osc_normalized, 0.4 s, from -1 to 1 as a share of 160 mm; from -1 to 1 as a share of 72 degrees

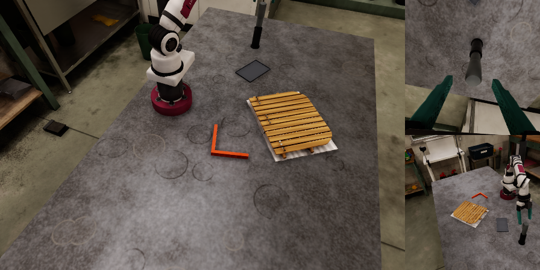R 224 524 245, 1 28 -96, -99 -12 -5, 70. Camera 403 -648 745, -23 56 -79, 93 38 0

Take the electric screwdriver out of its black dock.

[-0.012, 0.029, -0.130, -0.025, 0.005, 0.000, -0.75]
